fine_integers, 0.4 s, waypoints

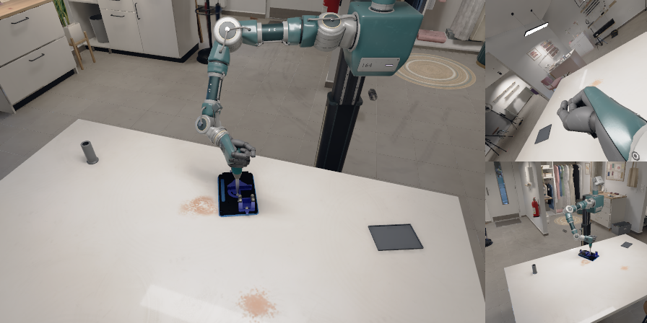R 398 -408 224, 18 97 -17, 98 -19 -4, 0, tips 34 66 102, 21 42 64, 6 37 68, -9 30 67, -20 28 67. Base. Camera 1165 -444 886, -75 -1 -66, -2 100 0
39799,-40832,22416,-14979,-11955,-12182,0,3424,6558,10168,2060,4187,6355,555,3711,6753,-867,2979,6699,-2008,2814,6660,0,0,0

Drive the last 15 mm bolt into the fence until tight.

39537,-40522,22383,-15019,-12019,-12155,0,3375,6604,10126,2060,4165,6357,543,4204,5550,-1082,4272,5003,-2201,3915,4757,1,5,0
